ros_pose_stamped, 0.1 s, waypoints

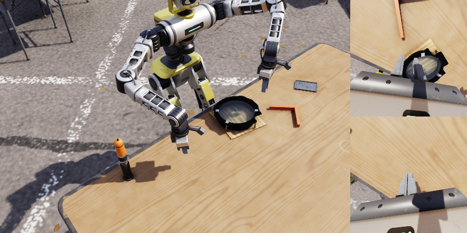R 508 -396 102, 1 10 -99, 81 -59 -5, 0. L 484 119 142, 3 -9 -100, 41 -91 9, 24. Base. Camera 1278 -940 1188, -61 40 -68, 61 79 -8
right_pose: {position: {x: 0.5080, y: -0.3964, z: 0.1017}, orientation: {x: -0.890, y: -0.453, z: -0.028, w: 0.042}}
right_gripper: {position: 0.0000}
left_pose: {position: {x: 0.4837, y: 0.1192, z: 0.1418}, orientation: {x: 0.977, y: 0.209, z: 0.006, w: 0.046}}
left_gripper: {position: 0.0236}
base: {forward: 0.0000, left: 0.0000, turn_left: 0.000}

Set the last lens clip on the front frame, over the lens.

right_pose: {position: {x: 0.4967, y: -0.3634, z: 0.1123}, orientation: {x: -0.929, y: -0.355, z: -0.048, w: 0.091}}
right_gripper: {position: 0.0003}
left_pose: {position: {x: 0.4412, y: 0.0823, z: 0.1758}, orientation: {x: 0.990, y: 0.110, z: 0.011, w: 0.091}}
